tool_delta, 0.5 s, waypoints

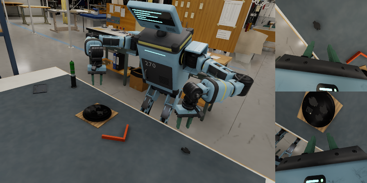R -219 504 1023, 0 100 0, -97 0 -24, 38. L 292 558 712, 0 100 1, -98 1 -17, 44. Base. Camera 1466, 4 47 88, 100 -10 0

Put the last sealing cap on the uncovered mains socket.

R385512418501499543500 L536466565499500435500
